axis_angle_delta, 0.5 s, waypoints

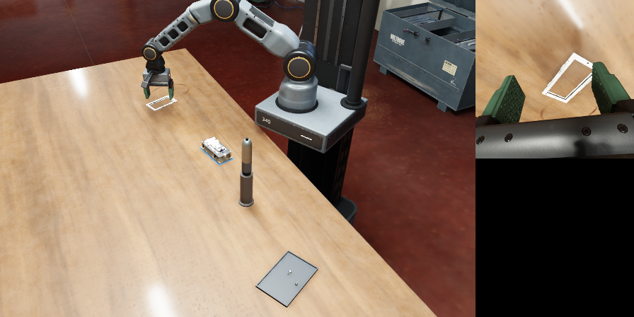R 308 -481 83, -1 0 -100, 57 -82 -1, 84. Base. Camera 1279 721 934, -61 -50 -61, -63 77 0

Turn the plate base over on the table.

position: -4.5 -4.8 -1.2; rotation: 0.00 0.00 -1.00 40.0
base: 0.0 0.0 0.0
